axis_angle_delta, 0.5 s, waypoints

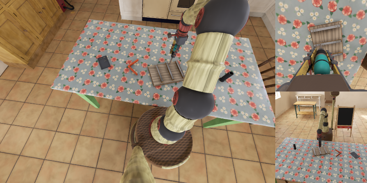R 540 -303 959, -1 1 -100, -97 24 2, 34. Base. Camera 35 169 1623, 38 -13 -92, -31 -95 0

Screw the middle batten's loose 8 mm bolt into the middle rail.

position: -8.7 0.9 -0.6; rotation: 0.01 0.00 1.00 17.6; gripper: 0.0
base: 0.0 0.0 0.0
